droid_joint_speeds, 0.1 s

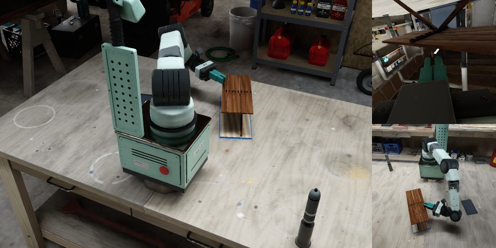R joints -29 83 -14 55 -42 107 -38, 494 -7 156, -33 -94 -8, 94 -33 0, 6. Camera -927 -554 1003, 72 37 -58, 45 -89 -1

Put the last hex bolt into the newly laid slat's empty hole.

[-0.01, -0.03, 0.00, 0.07, 0.01, -0.03, 0.04, 1.00]
